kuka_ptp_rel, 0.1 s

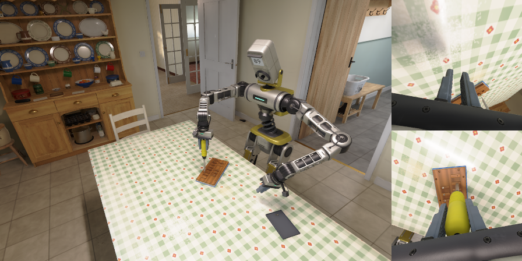R joints 88 9 -89 62 -92 89 16, 538 -26 235, 1 1 -100, 61 -79 0, 32. L joints 18 73 -45 101 -84 44 76, 401 316 78, 27 -48 -84, 87 -25 42, 15. Torso joints 461. Base. Camera 1137 885 936, -46 -76 -47, -84 54 -5

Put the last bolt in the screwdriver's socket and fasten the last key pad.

R: GRIP(0.0)
L: PTP_REL {A1 0.35, A2 0.51, A3 -0.03, A4 -1.92, A5 0.46, A6 0.90, A7 7.40}
